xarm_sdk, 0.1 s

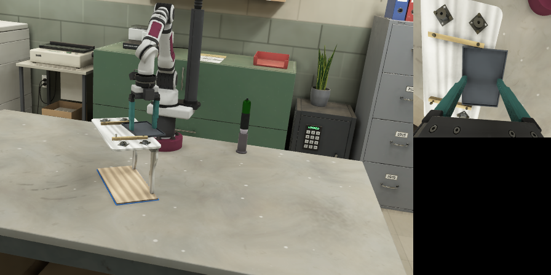R 396 36 206, 0 0 -100, -67 75 0, 71. Camera 1778 473 669, -94 -15 -32, -19 98 9
arm.set_servo_cartesian([395.7, 35.9, 206.3, -180.0, -0.3, -138.2])
arm.set_gripper_position(750)

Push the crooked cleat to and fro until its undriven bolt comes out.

arm.set_servo_cartesian([397.0, 34.1, 206.2, -180.0, -0.3, -136.2])
arm.set_gripper_position(644)
